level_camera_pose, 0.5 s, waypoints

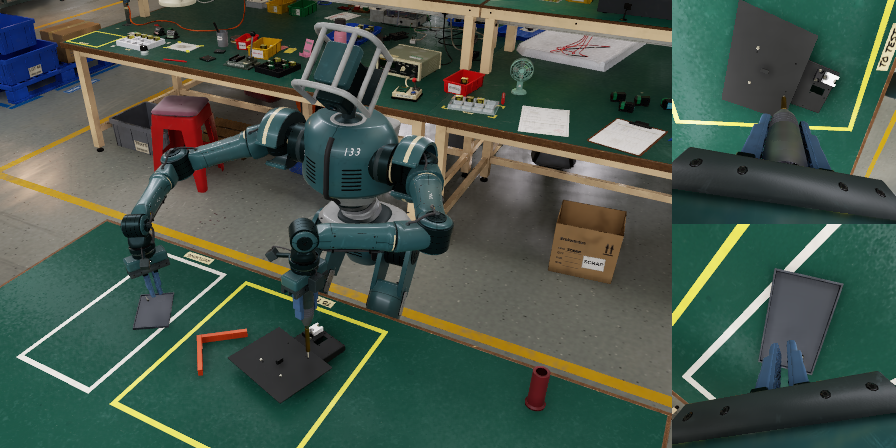R -515 1149 1482, 12 99 -8, -85 6 -52, 10. L -79 1007 1226, 0 100 1, 63 0 77, 37. Base. Camera 1202, 0 53 85, 100 1 0
R371787620512599492415506448010 L480752557500600501563500577037 B500500500

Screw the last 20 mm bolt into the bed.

R364793623500600500413500451010 L480752557500600501563500577000
